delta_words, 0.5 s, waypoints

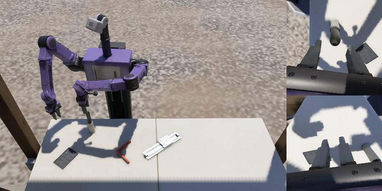R -636 1282 1115, 0 100 0, 59 0 81, 23. L -421 1226 1136, 0 100 0, -1 0 -100, 56. Base. Camera 1486, -1 70 72, 100 2 0

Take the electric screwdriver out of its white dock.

R right 0 L right 2 down 100 near 1 B500500500
